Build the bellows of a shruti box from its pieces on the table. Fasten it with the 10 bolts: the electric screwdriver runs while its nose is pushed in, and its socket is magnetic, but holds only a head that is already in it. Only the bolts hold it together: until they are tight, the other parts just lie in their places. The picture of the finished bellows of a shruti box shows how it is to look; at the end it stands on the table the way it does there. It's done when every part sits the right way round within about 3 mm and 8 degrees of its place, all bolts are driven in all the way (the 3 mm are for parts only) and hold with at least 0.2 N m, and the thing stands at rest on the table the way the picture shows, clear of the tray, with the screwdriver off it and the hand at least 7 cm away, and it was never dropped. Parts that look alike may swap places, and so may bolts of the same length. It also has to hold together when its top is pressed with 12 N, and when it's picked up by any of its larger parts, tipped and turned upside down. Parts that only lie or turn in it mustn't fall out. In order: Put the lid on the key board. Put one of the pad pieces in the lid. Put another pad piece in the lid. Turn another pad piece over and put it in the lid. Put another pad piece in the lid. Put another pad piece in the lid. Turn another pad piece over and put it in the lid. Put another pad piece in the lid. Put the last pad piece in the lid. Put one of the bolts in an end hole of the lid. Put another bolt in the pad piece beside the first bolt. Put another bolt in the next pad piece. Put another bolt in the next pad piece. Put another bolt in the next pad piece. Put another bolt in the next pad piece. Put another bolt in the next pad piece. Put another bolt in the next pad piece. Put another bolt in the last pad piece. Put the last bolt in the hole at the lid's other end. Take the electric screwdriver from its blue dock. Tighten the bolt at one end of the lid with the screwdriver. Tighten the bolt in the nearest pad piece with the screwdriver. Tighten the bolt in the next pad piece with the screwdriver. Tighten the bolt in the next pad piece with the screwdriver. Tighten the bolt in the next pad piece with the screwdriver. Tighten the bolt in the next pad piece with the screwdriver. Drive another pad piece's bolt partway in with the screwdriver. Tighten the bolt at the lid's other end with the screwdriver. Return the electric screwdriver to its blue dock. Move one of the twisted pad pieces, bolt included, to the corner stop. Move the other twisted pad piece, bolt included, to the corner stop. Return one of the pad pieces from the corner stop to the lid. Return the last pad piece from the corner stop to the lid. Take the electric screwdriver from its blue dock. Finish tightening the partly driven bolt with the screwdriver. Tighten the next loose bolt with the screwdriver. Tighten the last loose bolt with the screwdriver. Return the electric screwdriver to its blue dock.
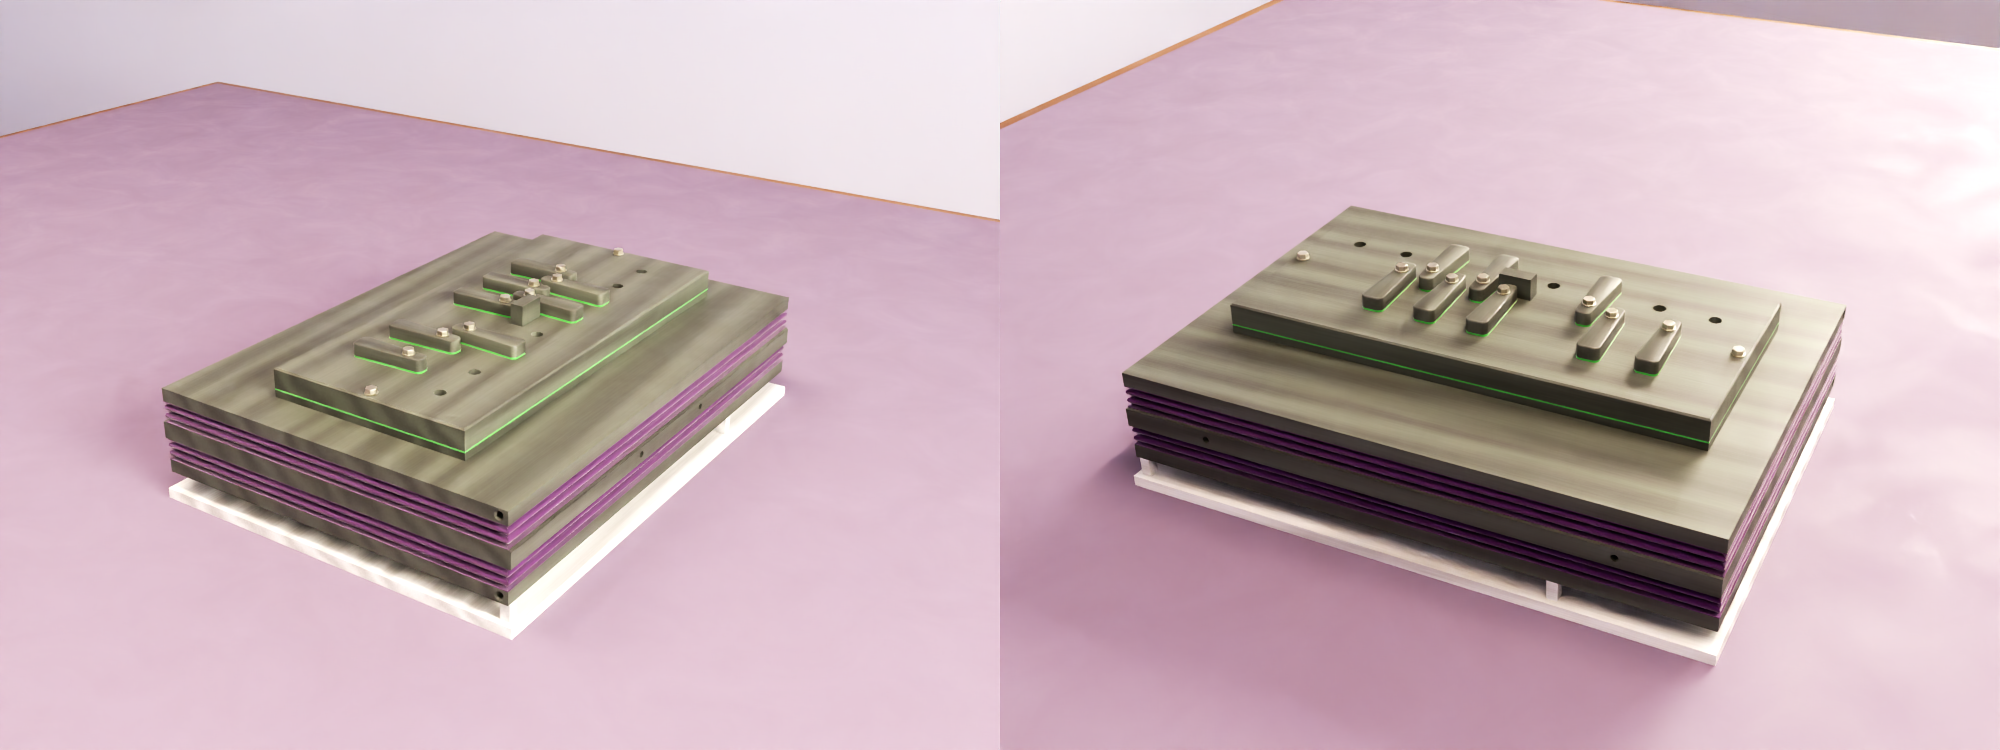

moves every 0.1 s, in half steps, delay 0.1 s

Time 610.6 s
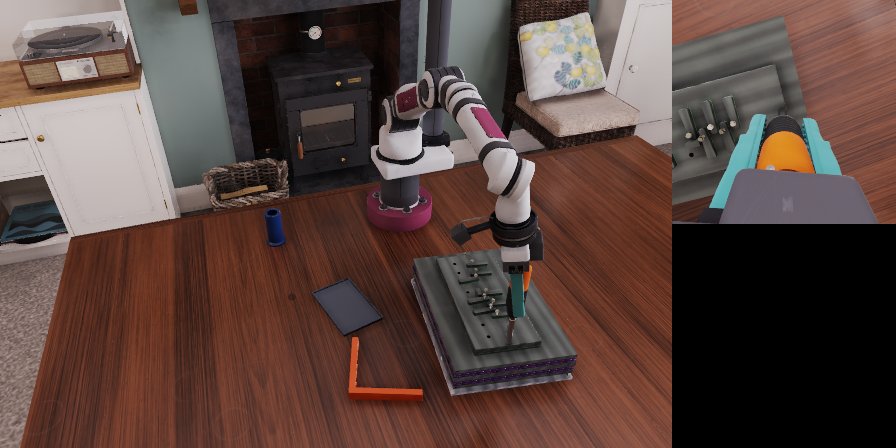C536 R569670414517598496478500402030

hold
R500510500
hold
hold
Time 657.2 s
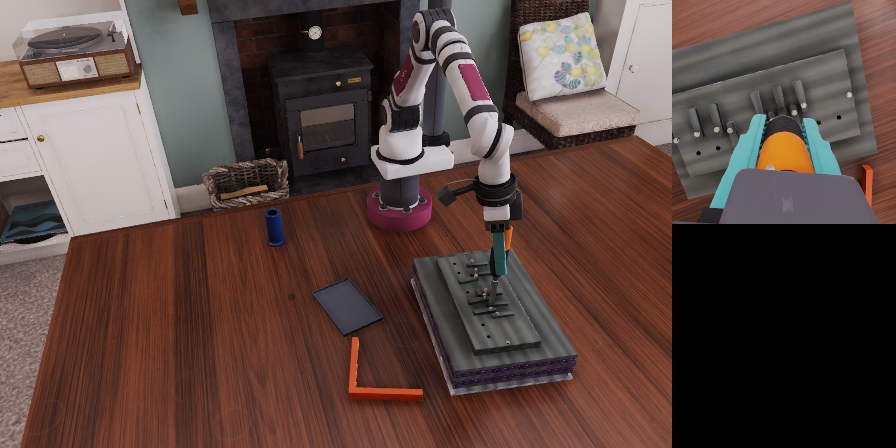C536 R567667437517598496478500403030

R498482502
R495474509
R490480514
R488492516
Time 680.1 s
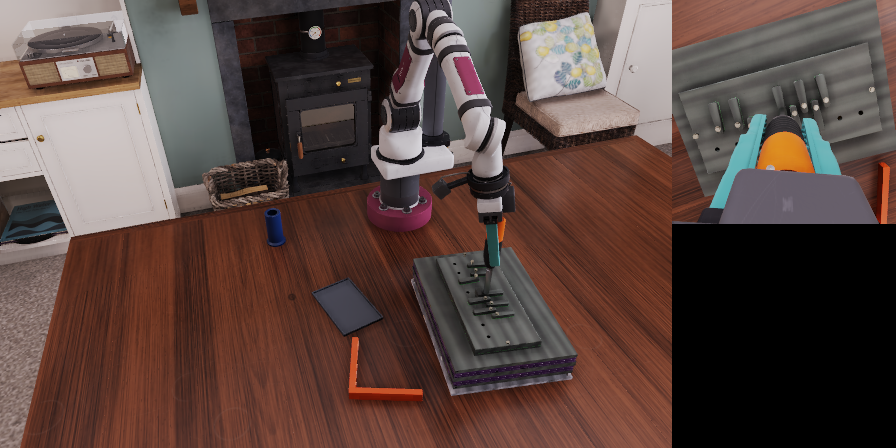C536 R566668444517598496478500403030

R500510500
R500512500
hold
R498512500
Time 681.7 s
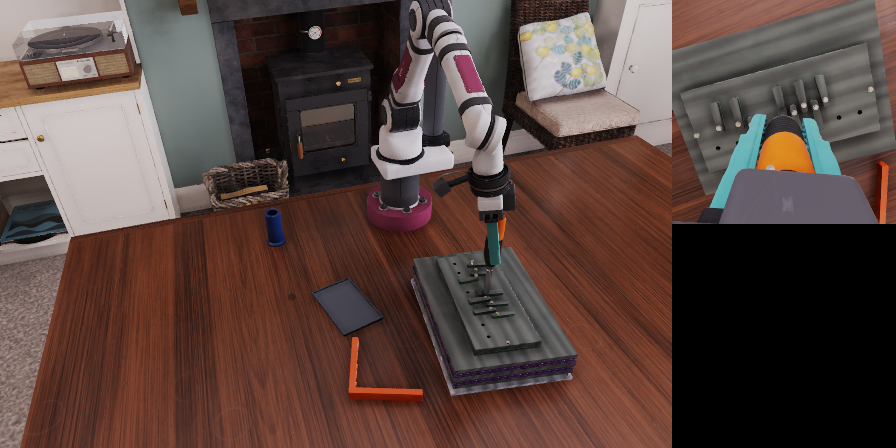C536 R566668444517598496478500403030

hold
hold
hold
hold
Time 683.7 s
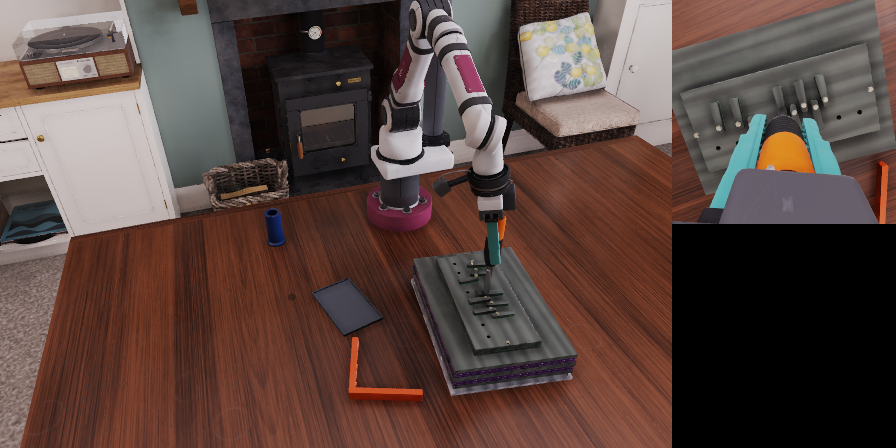C536 R566666444517598496478500403030

R493480523
R487490532
R485498537
R487502536
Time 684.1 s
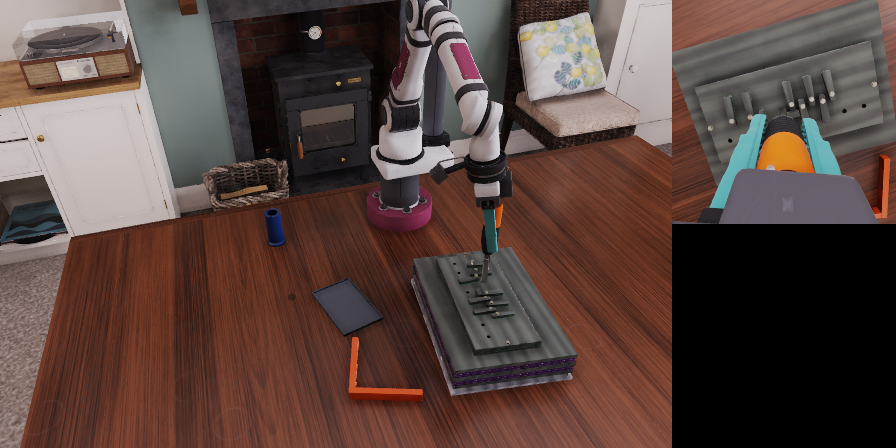C536 R564663450517598496478500403030

R492502530
R496504515
R499506506
R500508502
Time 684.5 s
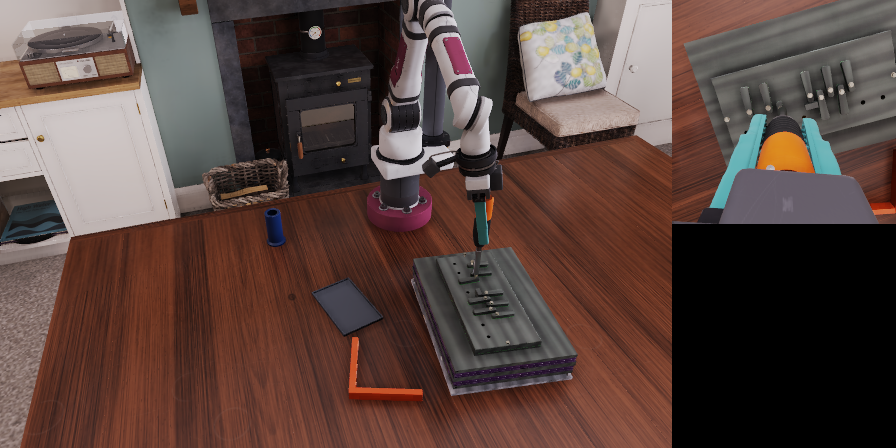C536 R563664455517598496478500403030

R502508500
hold
R500506500
R500508500
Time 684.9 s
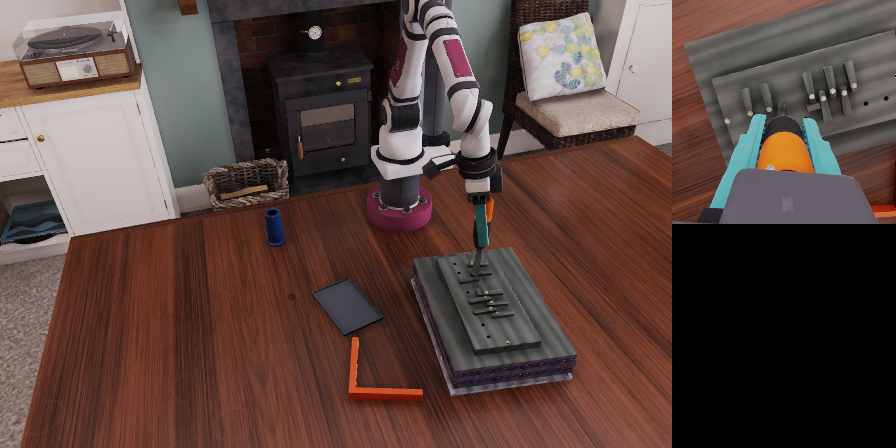C536 R563665455517598496478500403030

hold
R500508500
R500508500
hold
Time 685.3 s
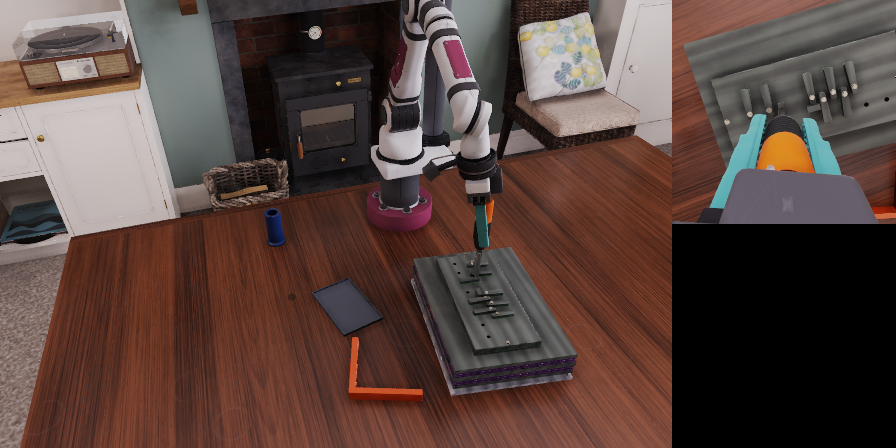C536 R564666455518598496478500403030

hold
R498504500
R498502500
R498500500
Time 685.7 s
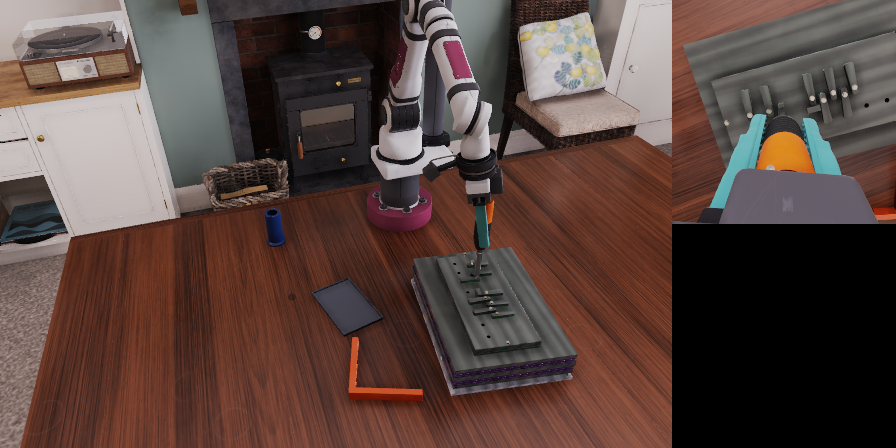C536 R564666455518598496478500403030

R498500500
hold
R500502500
hold
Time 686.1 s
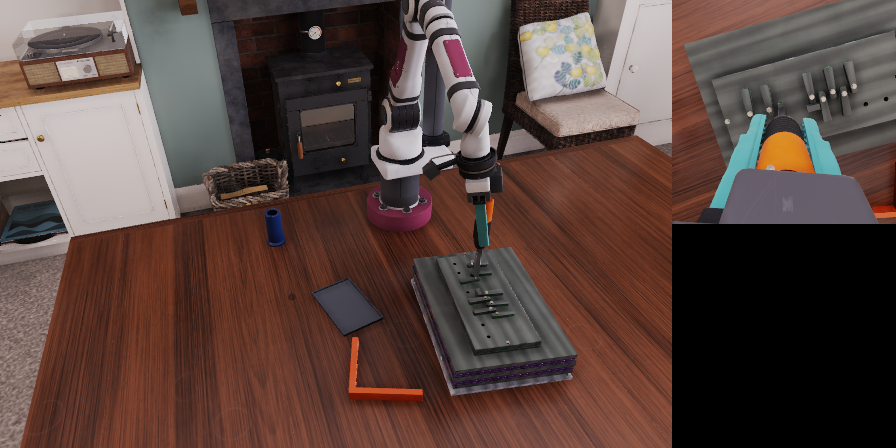C536 R563665455517598496478500403030

hold
hold
hold
R500500500
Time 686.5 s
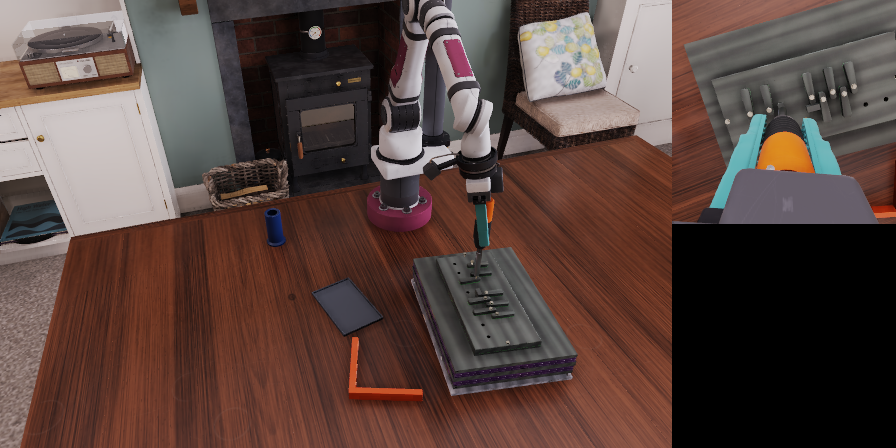C536 R564665455517598496478500403030

R500498500
R500494500
hold
R498498500
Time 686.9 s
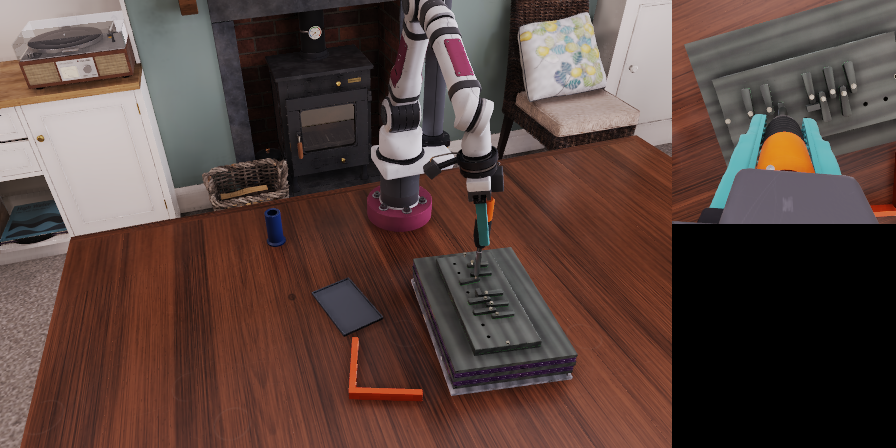C536 R564665455517598496478500403030

R498500502
R498504502
R498506500
R500504500
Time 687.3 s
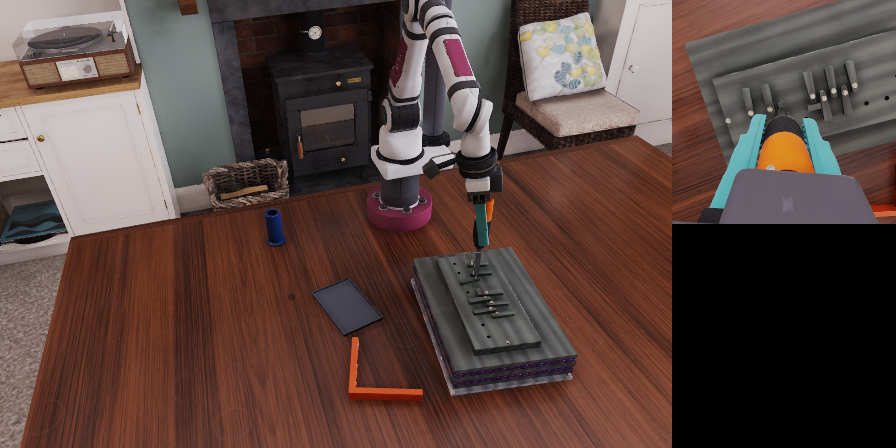C536 R563665455517598496478500403030

R502506500
R502508500
R500508500
R500508502
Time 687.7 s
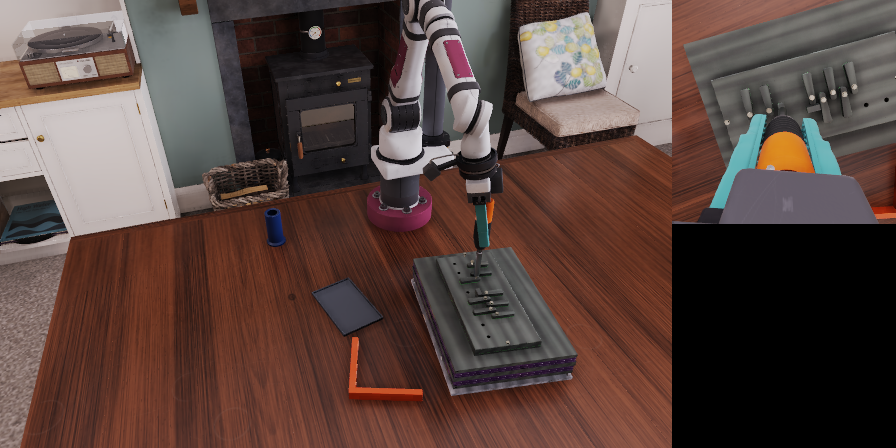C536 R564666455518598496478500403030

R500508502
hold
R496506501
R496504501
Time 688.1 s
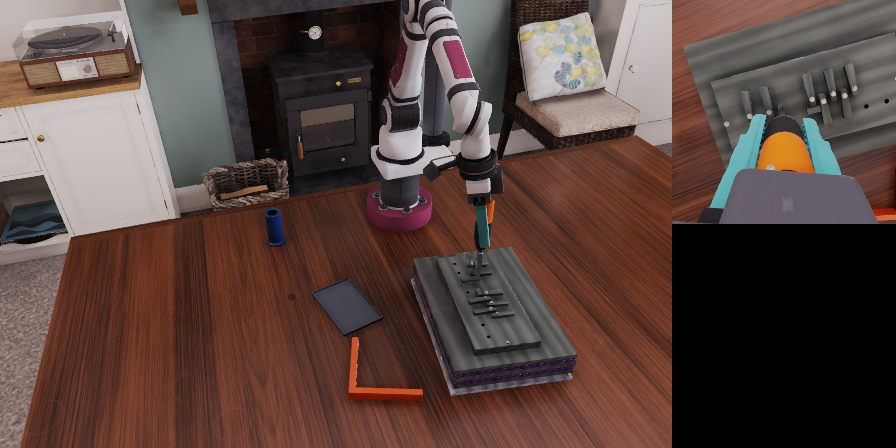C536 R564666455518598496478500403030

R496502501
R496500503
hold
hold
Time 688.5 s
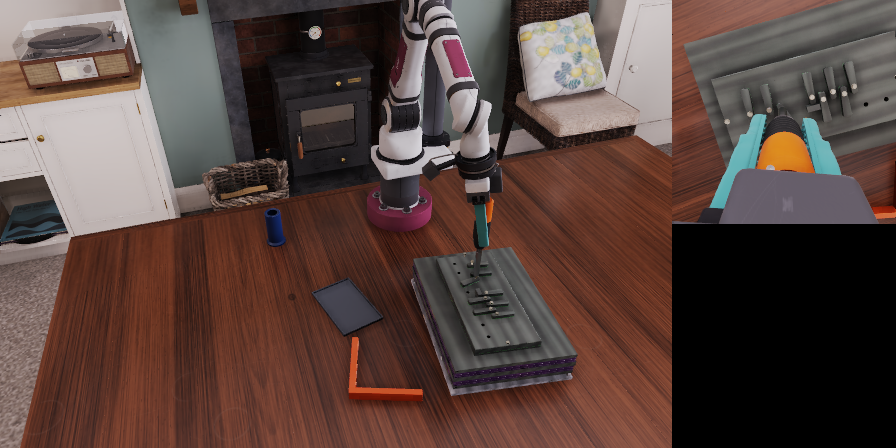C536 R563665455517598496478500403030

hold
hold
hold
hold
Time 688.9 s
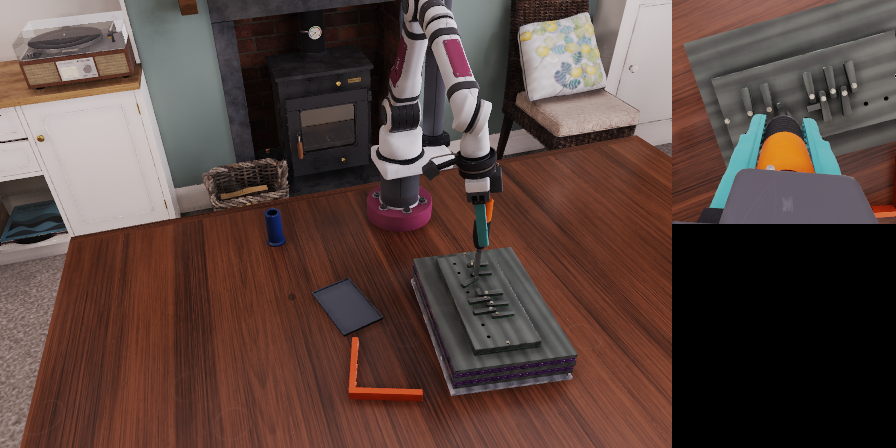C536 R563665455517598496478500403030

R500502500
R500498502
R500496502
R500488500
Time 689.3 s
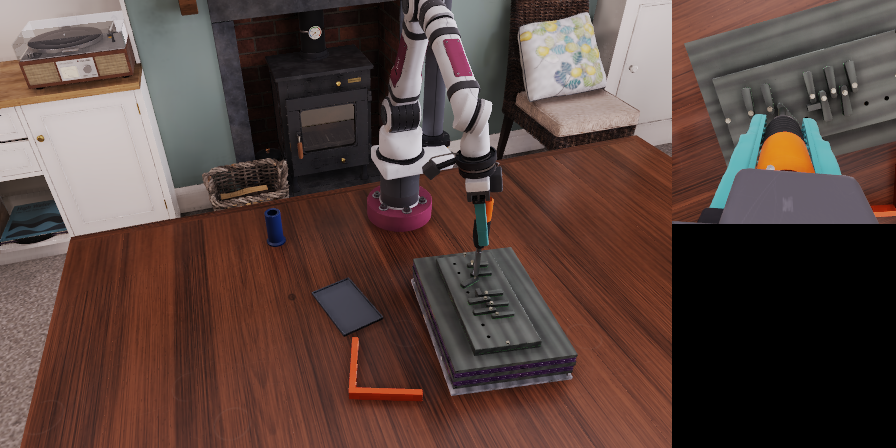C536 R563665455517598496478500403030

R502482498
R503484491
R504488485
R504492485
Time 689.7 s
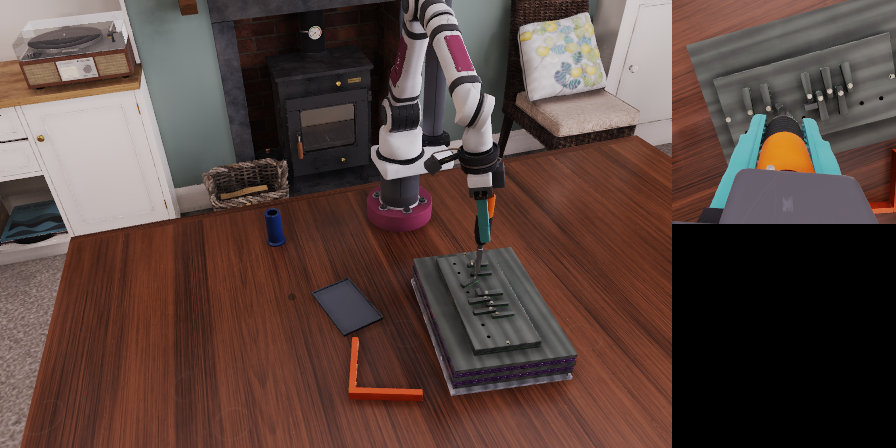C536 R564662453517599496478500403030

R502496488
hold
hold
hold
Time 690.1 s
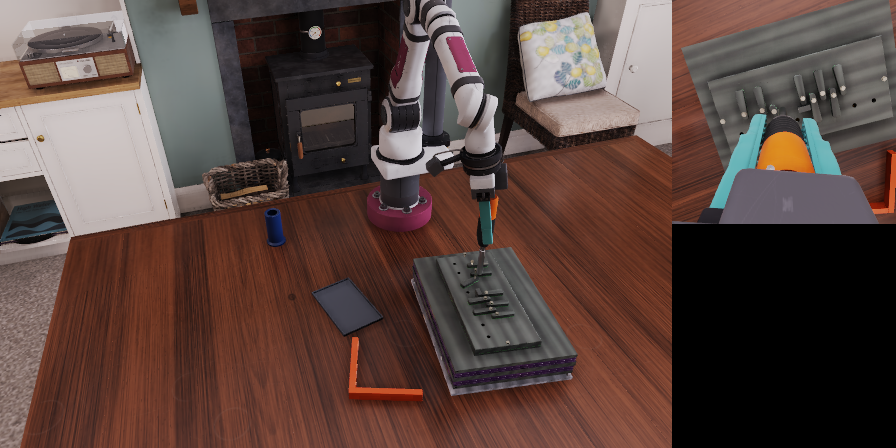C536 R564662452517598496478500403030

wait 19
R498498502
R499500508
R498502512
R498508514
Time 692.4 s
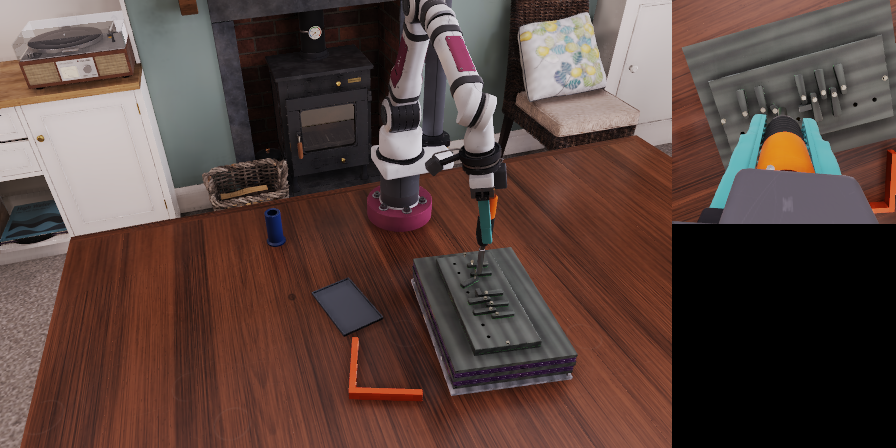C536 R564662453517598496478500403030

R500512512
R499512506
R500510500
R500508500
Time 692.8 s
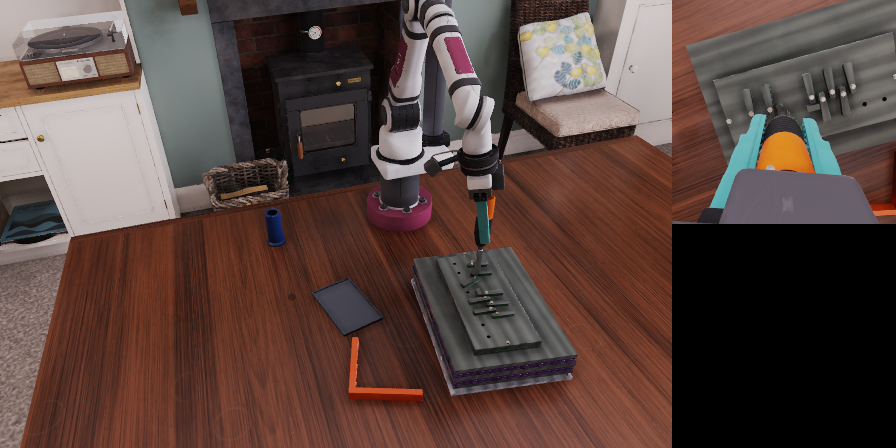C536 R564665455517598496478500403030

R500506500
R500506500
R500508500
R498508500
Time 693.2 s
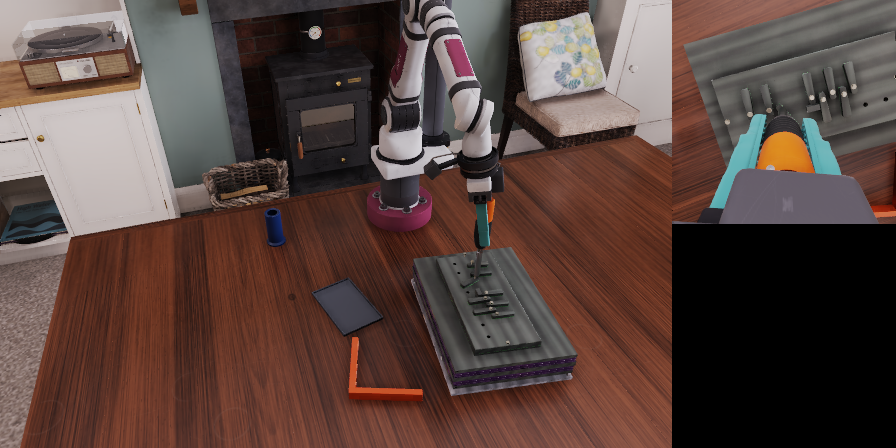C536 R564665455517598496478500403030

R498510500
hold
hold
hold
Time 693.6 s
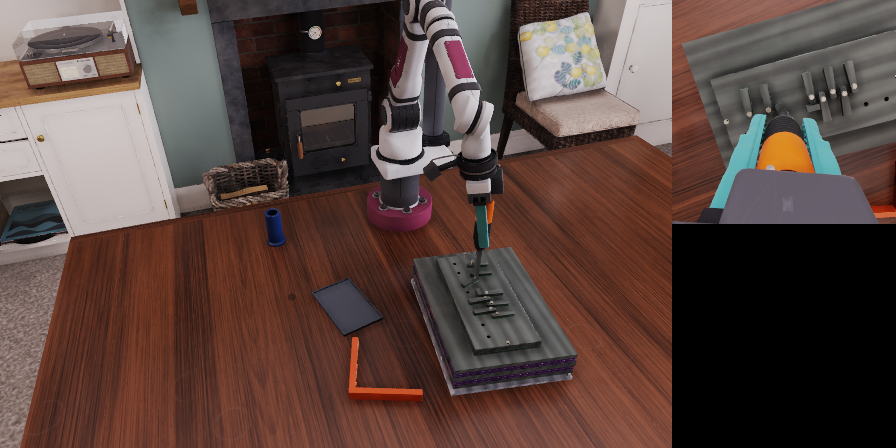C536 R564666455517598496478500402030

hold
R500496500
R500494502
R500494502
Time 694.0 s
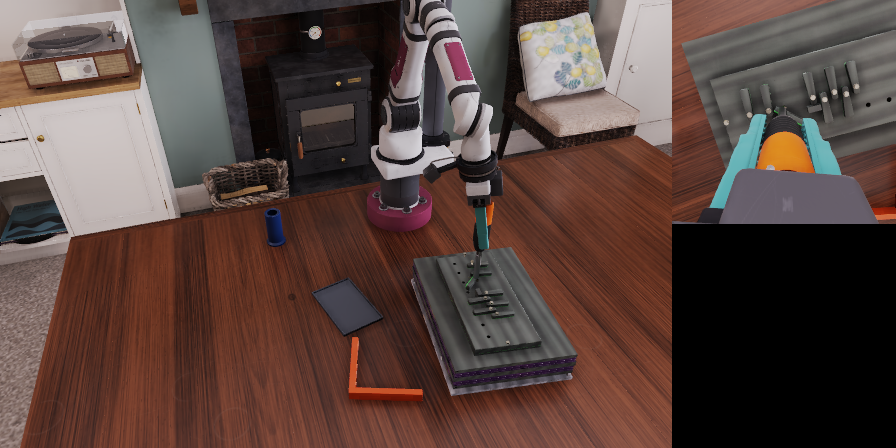C536 R564667455517598496478500403030

R502494500
hold
hold
hold
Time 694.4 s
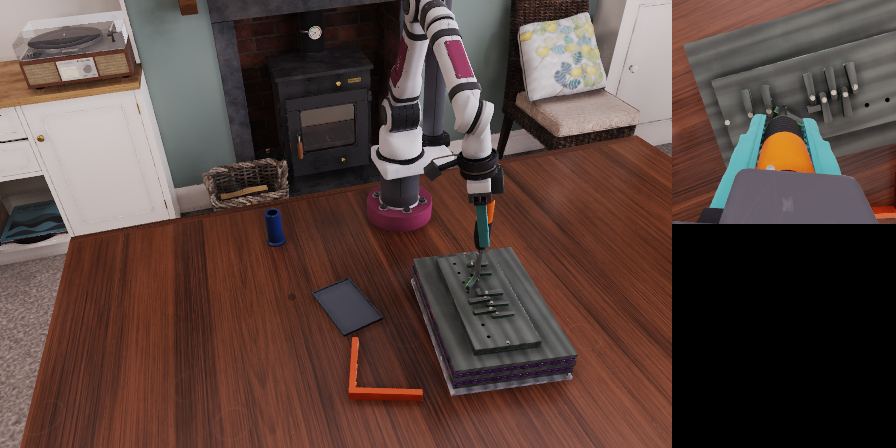C536 R564666455517598496478500403030

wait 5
R500500500
R500502500
R498504500
R498506500
R500508500
R500506500
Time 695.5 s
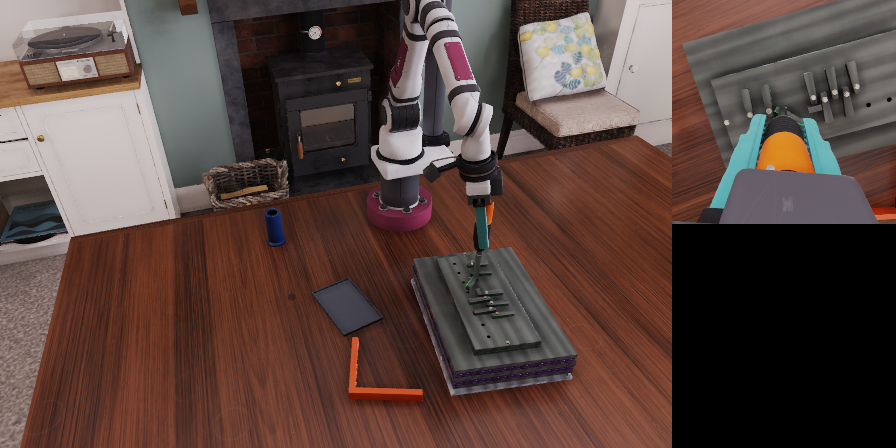C536 R564667455517598496478500403030

R500506500
R500506500
hold
hold
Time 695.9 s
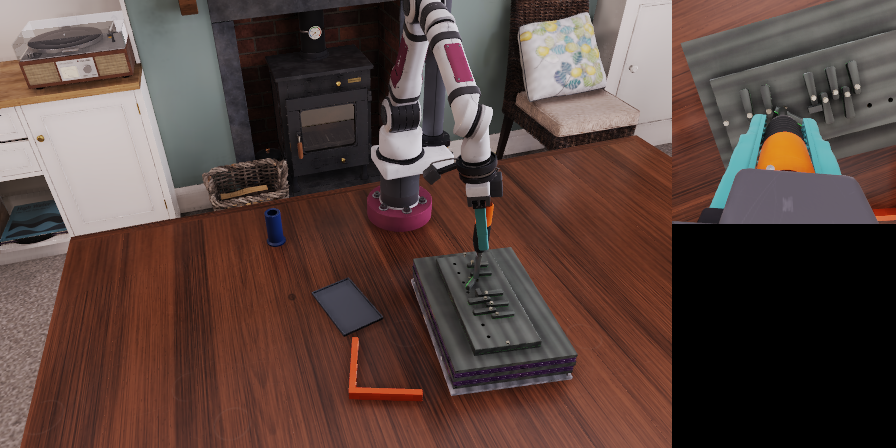C536 R564668455517598496478500403030

hold
R500504502
R500506502
hold
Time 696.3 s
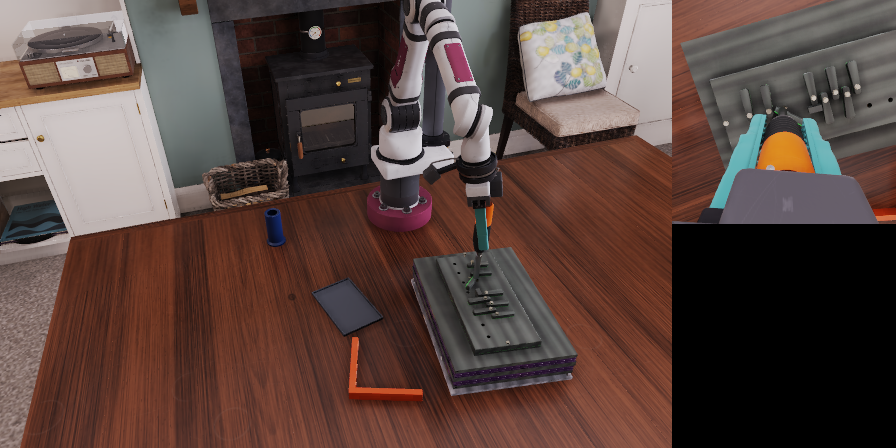C536 R564668455517598496478500403030

R498506500
hold
hold
hold
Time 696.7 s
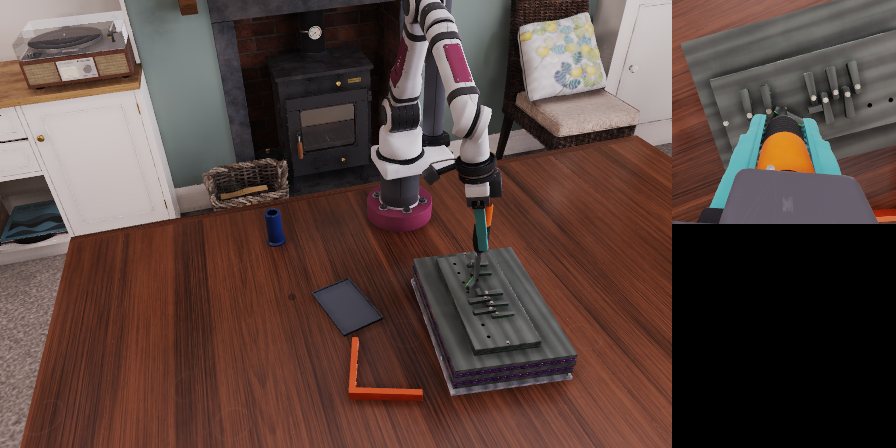C536 R563668455517598496478500403030

R500506500
hold
hold
hold
R500504500
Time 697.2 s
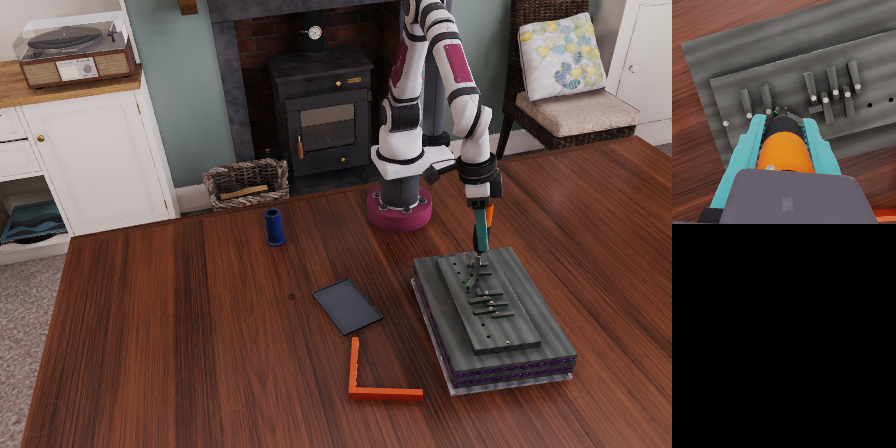C536 R564668455517598496478500403030

R500502500
R500498500
R500494500
R500494500
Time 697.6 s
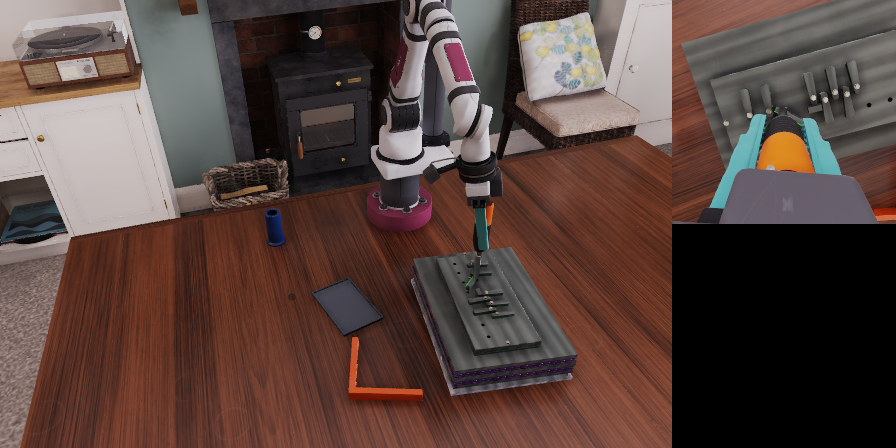C536 R564667455517598496478500403030

R500494500
hold
hold
hold
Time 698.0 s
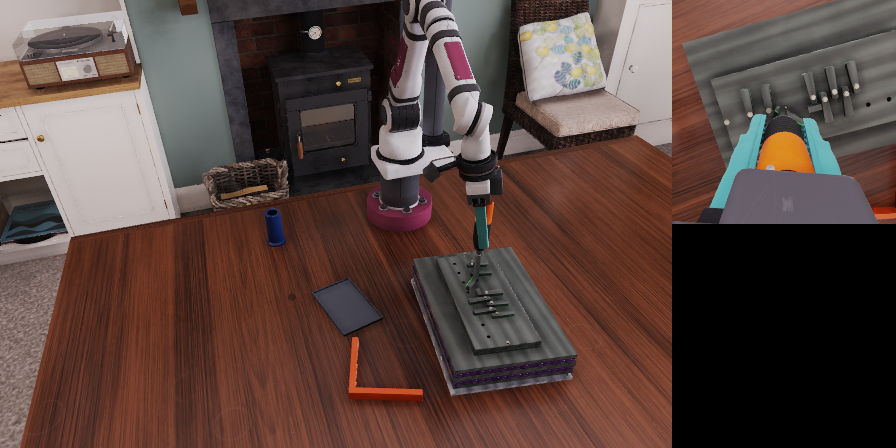C536 R564667455517598496478500403030

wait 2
R500498500
R500494500
R500488500
R500482500
R502478502
R505476505
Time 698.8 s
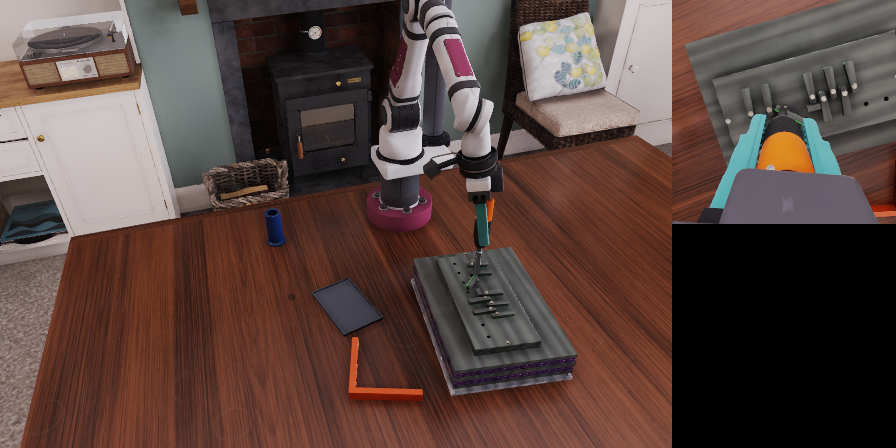C536 R564664455517598496478500403030

R507478509
R507486507
R505492503
R502496502
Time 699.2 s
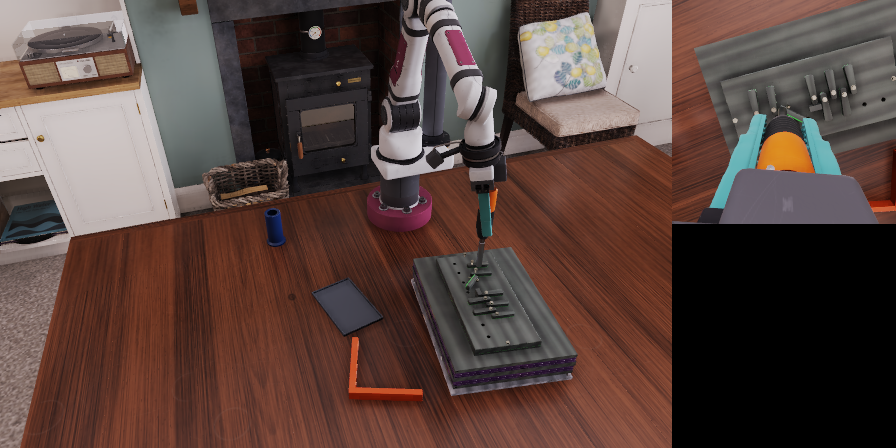C536 R565660456517598496478500403030

hold
hold
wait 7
R494502503
R485508506
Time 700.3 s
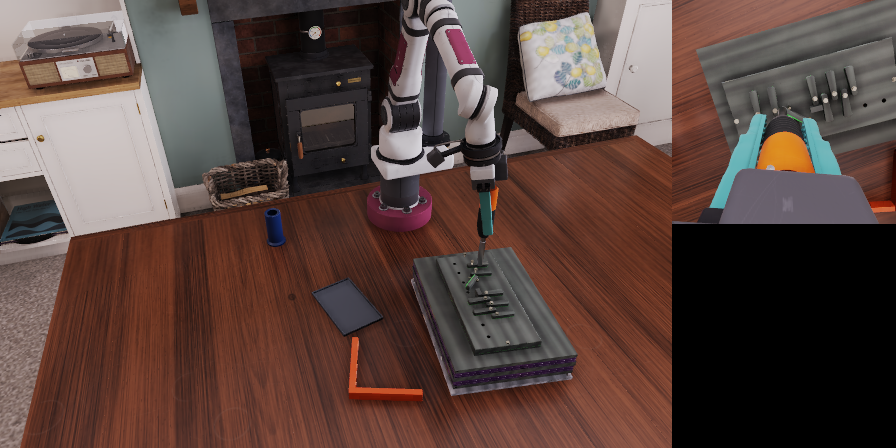C536 R565660457517598496478500403030

R473512510
R468516515
R476518512
R487516506
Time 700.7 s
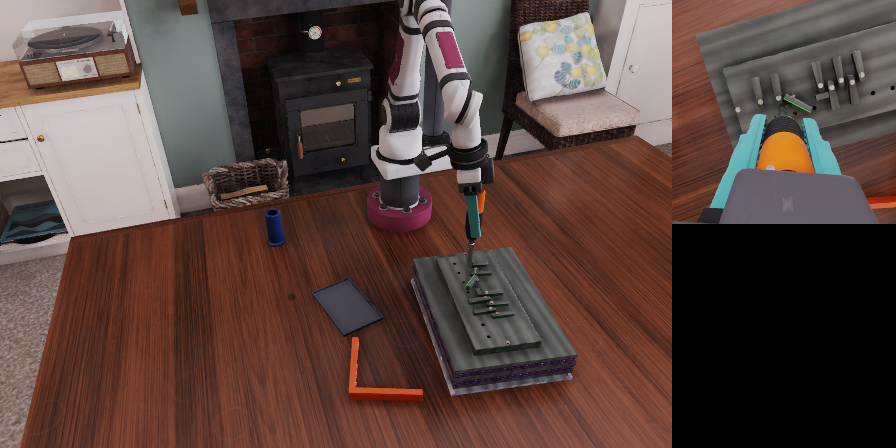C536 R559664459517598496478500403030

R494516503
R496516503
R498514500
R500512498
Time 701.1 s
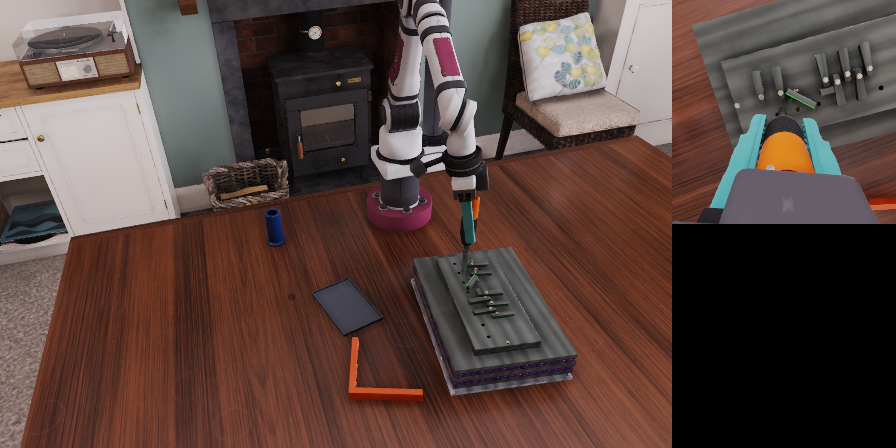C536 R558668460517598496478500403030

R500506498
hold
R500498498
R499498496
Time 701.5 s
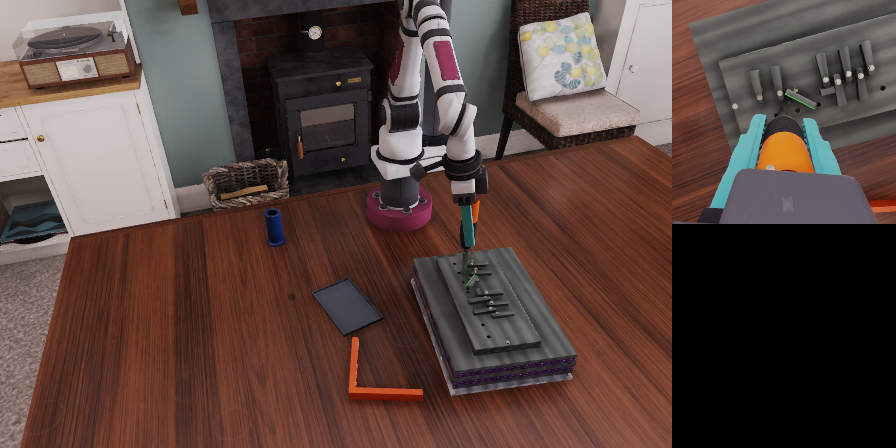C536 R558669459517598496478500403030

R499498496
R499500496
R497500496
R497498496
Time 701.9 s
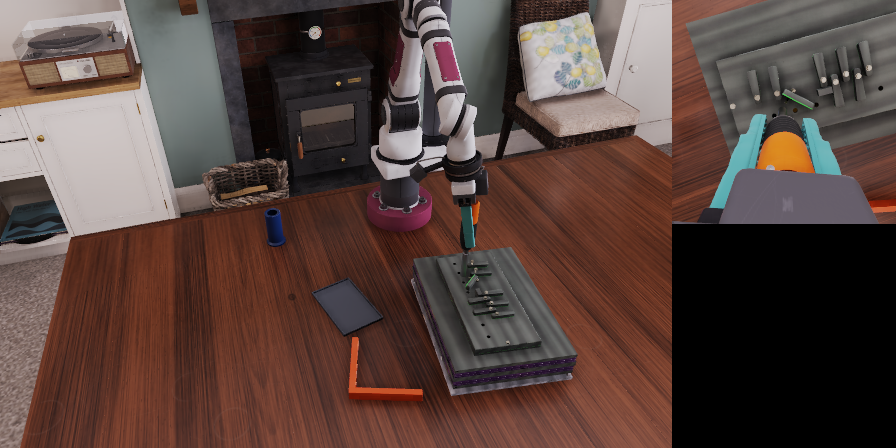C536 R558669458517598496478500403030

R497498496
R497498496
R497498496
hold
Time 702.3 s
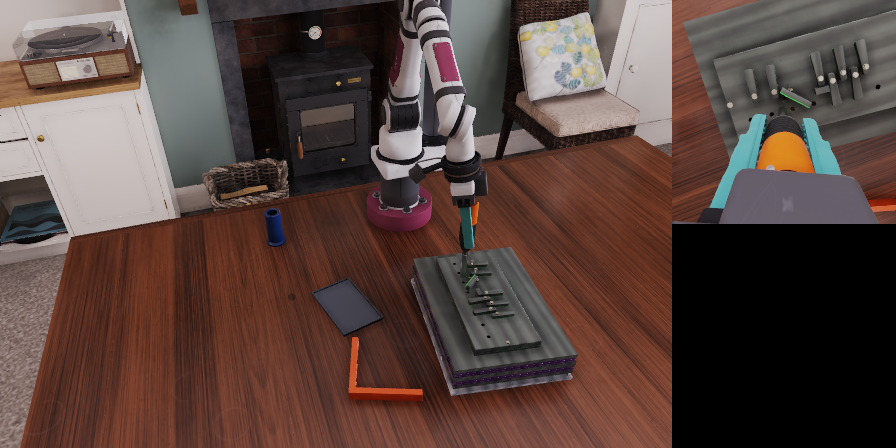C536 R557669457517598496478500403030

R498500498
R497500496
hold
hold
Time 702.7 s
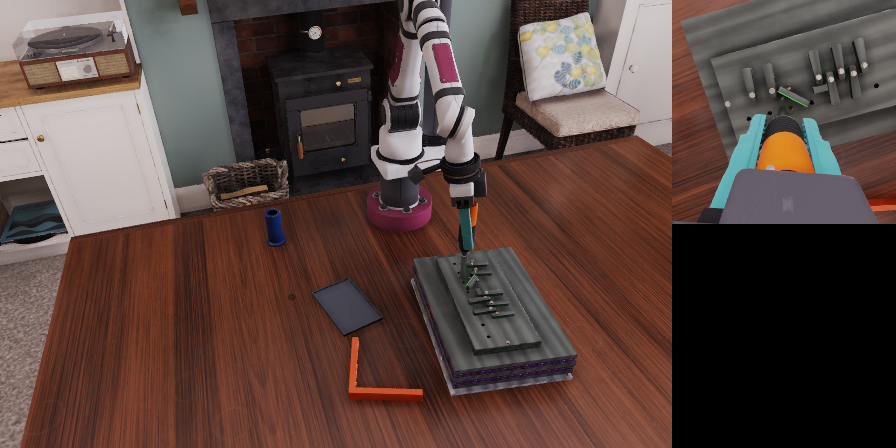C536 R557669457517598496478500403030

R500496500
R500492500
R498488500
R498482500
R506476501
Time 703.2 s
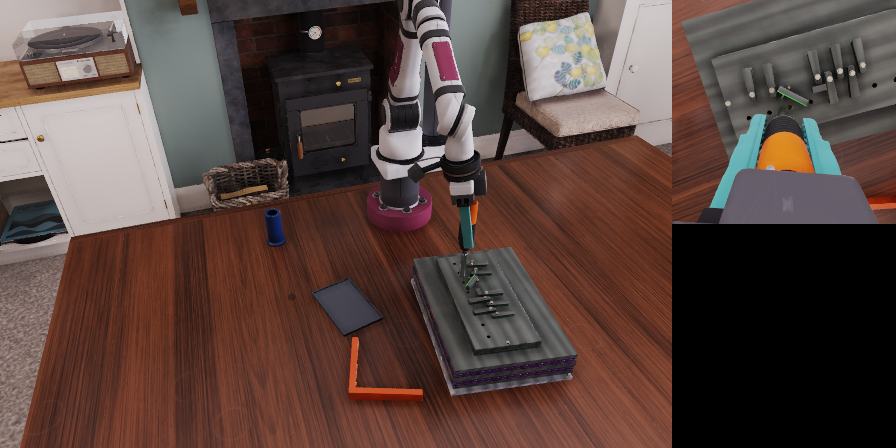C536 R557667457517598496478500403030

R516474500
R526480500
R535488501
R533494501
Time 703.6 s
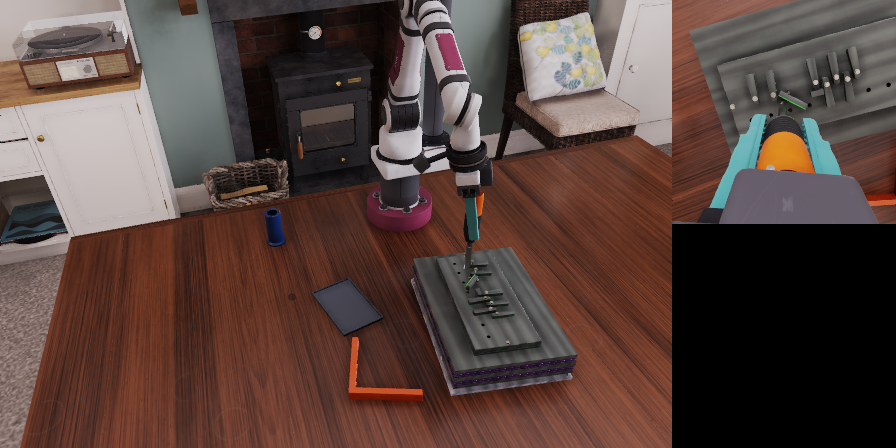C536 R561662457517599496478500403030

R526496498
R516498498
hold
hold
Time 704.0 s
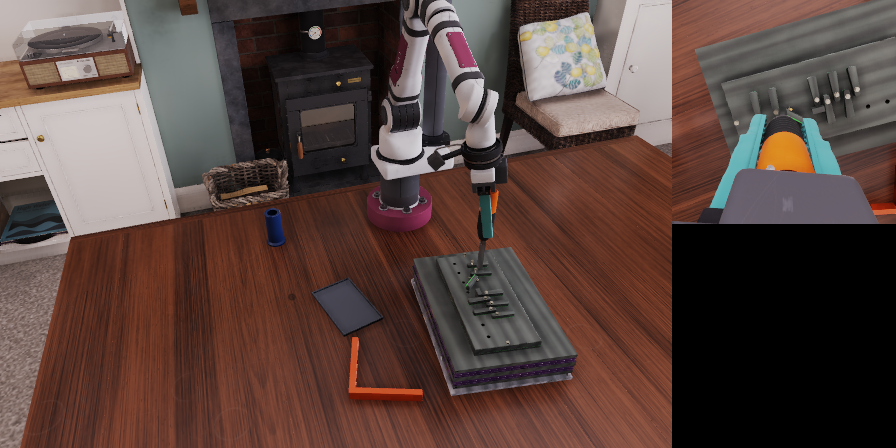C536 R566662457517599496478500403030

hold
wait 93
R502498500
R504500501
R507502503
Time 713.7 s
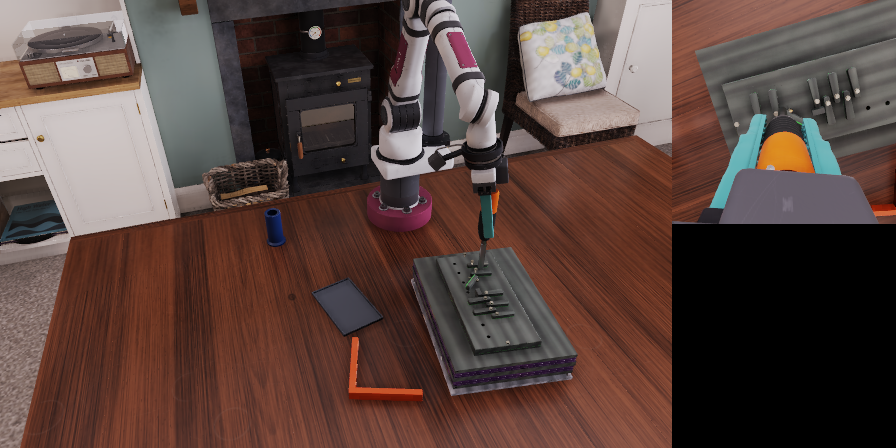C536 R566662457517598496478500403030

R507500505
R507498505
R505498503
R502498502
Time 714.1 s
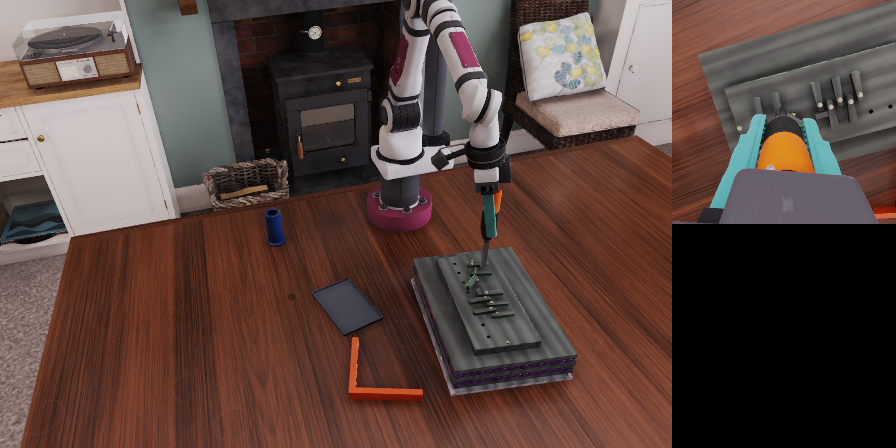C536 R567662458517598496478500403030

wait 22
R498498500
R492498503
R487500506
R485504506
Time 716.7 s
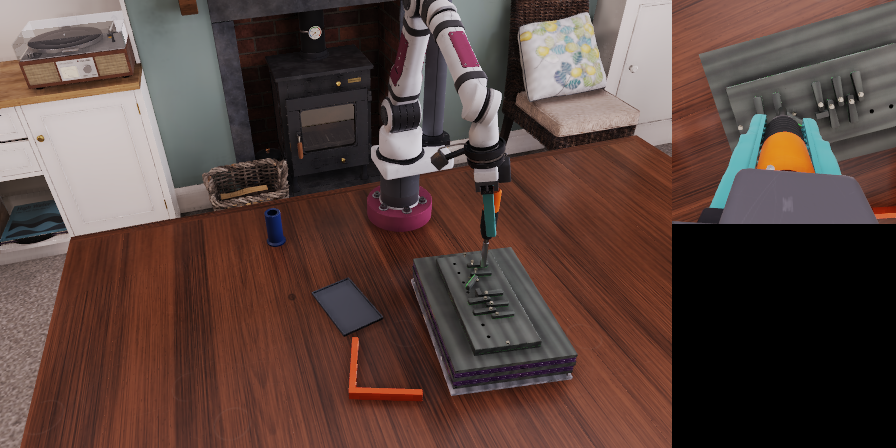C536 R566662459517598496478500403030

R487508506
R492510503
R498510502
R500510502
